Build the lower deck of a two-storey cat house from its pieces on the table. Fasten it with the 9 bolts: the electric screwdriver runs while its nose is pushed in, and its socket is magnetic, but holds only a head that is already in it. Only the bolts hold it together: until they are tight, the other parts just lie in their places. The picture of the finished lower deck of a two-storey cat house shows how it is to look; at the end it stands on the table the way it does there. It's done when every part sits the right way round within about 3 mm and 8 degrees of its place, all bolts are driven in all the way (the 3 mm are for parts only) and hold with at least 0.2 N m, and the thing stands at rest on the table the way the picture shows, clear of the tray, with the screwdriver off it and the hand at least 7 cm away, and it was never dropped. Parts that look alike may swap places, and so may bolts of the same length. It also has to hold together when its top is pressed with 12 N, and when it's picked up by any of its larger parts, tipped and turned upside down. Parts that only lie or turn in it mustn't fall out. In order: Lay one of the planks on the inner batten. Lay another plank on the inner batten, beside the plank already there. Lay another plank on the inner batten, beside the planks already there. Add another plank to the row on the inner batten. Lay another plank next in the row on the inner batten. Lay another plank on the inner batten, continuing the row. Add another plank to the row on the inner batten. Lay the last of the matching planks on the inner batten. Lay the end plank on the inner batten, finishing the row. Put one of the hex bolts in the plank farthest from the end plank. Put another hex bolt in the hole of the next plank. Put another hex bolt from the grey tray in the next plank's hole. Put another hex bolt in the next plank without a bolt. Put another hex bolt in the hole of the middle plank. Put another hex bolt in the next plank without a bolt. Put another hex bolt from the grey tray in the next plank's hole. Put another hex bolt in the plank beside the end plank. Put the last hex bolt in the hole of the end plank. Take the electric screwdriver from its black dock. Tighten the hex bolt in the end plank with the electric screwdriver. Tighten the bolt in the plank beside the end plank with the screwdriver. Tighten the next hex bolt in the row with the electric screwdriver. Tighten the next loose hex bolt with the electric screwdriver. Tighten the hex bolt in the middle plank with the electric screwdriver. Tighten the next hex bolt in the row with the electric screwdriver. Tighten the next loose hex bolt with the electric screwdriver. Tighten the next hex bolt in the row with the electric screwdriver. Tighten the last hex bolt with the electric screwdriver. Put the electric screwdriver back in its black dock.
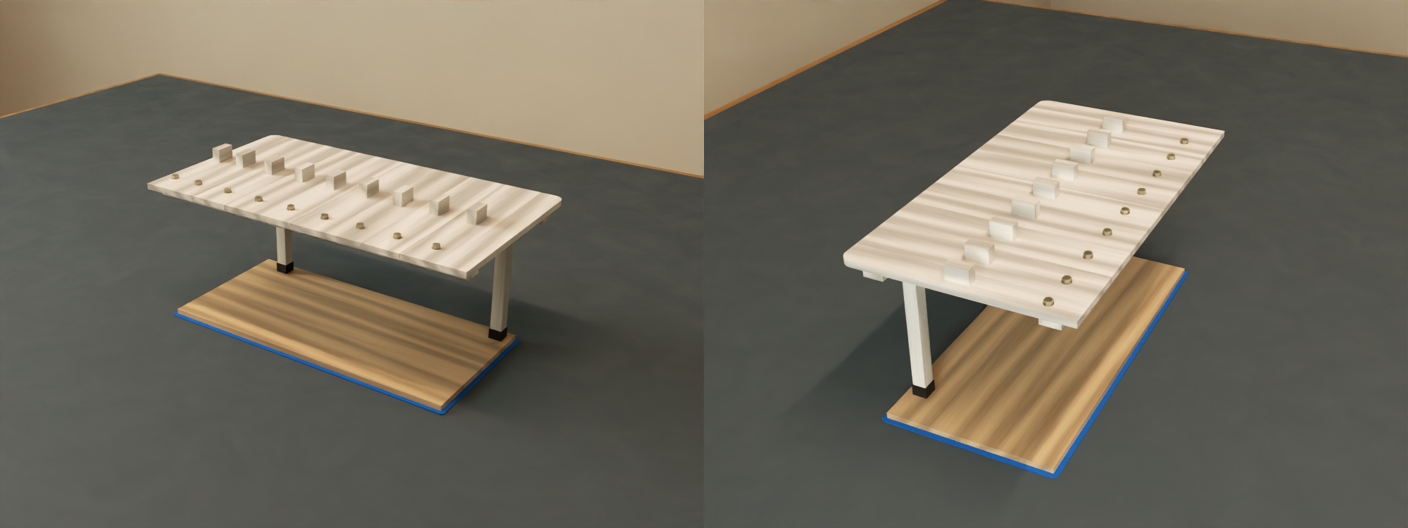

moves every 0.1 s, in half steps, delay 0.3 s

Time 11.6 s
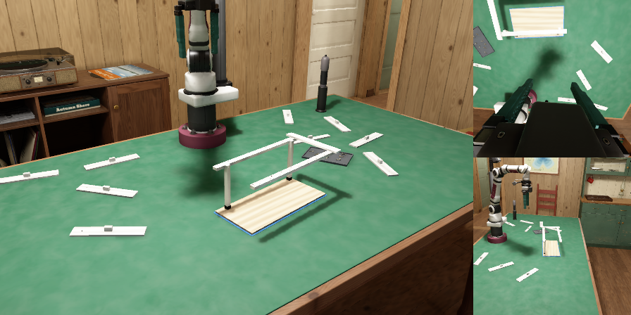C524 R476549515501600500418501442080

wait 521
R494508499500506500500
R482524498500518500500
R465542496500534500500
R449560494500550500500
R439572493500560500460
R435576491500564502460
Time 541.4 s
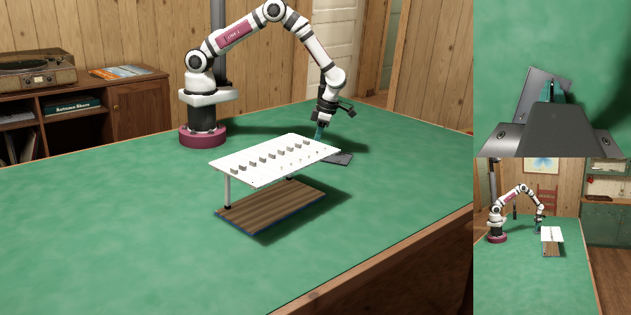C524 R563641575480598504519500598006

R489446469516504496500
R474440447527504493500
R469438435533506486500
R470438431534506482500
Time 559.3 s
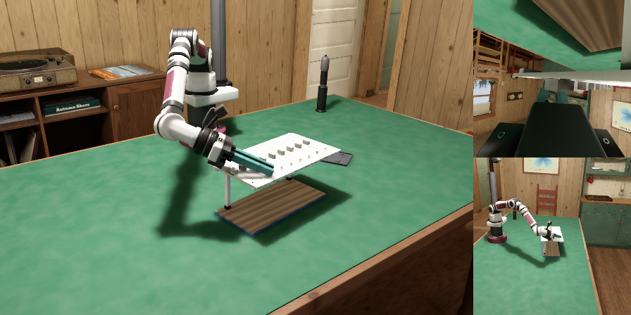C524 R521606467592540493508500600012

R538476566480462522500
R547482581475452527500
R550484585473448529500
R550488587471446527500
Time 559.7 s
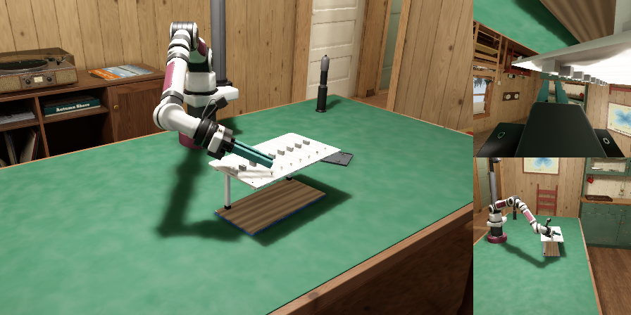C524 R521601471590543497502505600012

R548490585470444523500
R548494583470444521500
R547496579470444519500
R547498579472442517500
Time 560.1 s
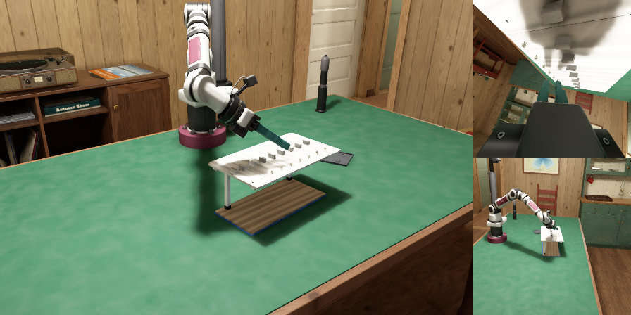C524 R531598488578561515466521592012

R545498578472442515500
R545498576471442513500
R547500575471442511500
R546504573471442509500
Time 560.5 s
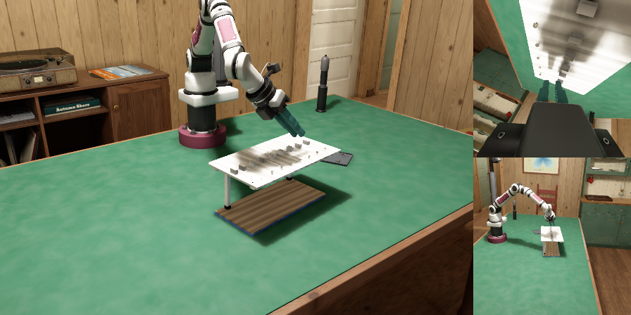C524 R541597504559576527431531565012

R544506572471442509500
R544508572473440507500
R544512570474440505500
R544520568474442503500
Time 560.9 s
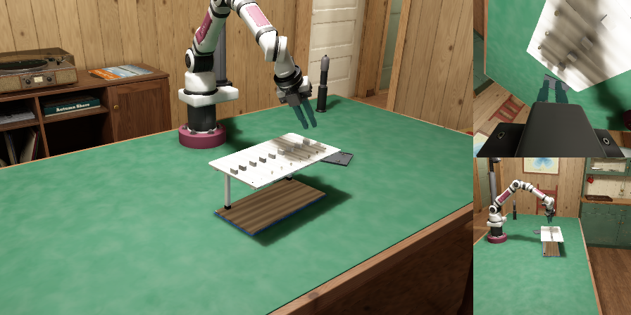C524 R550597520540587529409534524012

R544526566474442503500
R545534563474440501500
R545540561476440501500
R545548563476440501500
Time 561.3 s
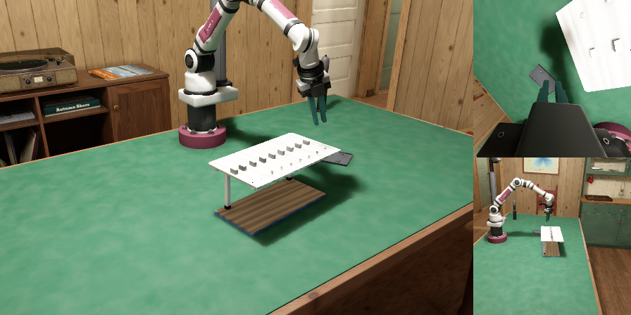C524 R561601536523594523408529472012

R547554563478442498500
R547560561477442496500
R545568559477442496500
R545572561479440496500
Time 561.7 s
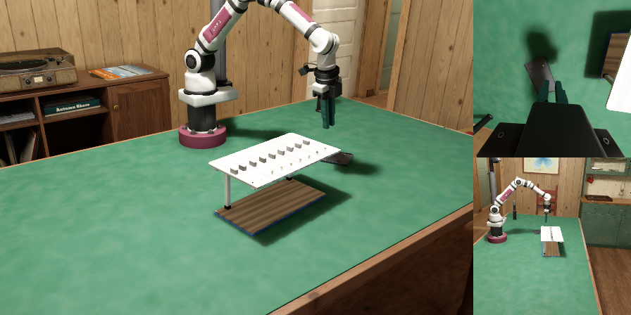C524 R569609547514598515426520436012

R545572559481442494500
R540566552483452494500
R533558541487462495500
R521546522494478497500
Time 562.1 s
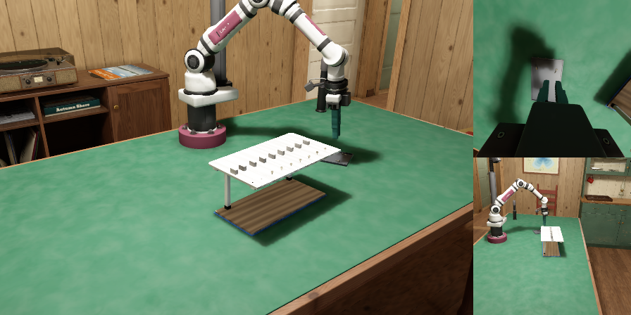C524 R578623560511599504460508409012

R511536505
R504520500
hold
hold
